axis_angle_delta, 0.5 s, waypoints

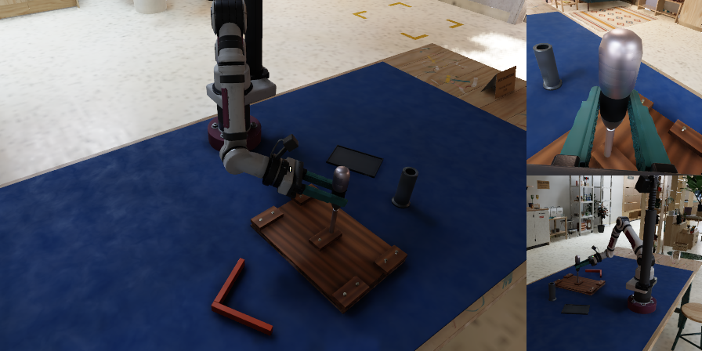R 497 -18 149, 63 71 -33, 75 -67 -1, 29. Camera 923 -510 741, -63 42 -65, 55 83 1

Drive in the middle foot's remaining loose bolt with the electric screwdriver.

position: -0.1 0.0 -0.3; rotation: -0.90 0.44 0.02 0.7; gripper: 0.0
